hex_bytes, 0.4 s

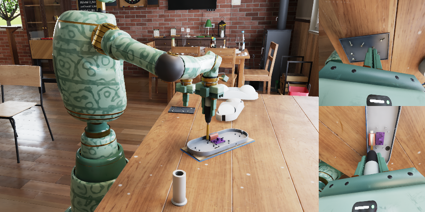R 198 396 1074, 0 100 -1, 72 0 -69, 30. L 143 503 1508, -2 100 -4, 83 0 -56, 2. Base. Camera 542, -1 32 95, 100 2 0

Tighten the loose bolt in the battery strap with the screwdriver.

7F77F880A800800800FFF800800800800800800FF5800800800
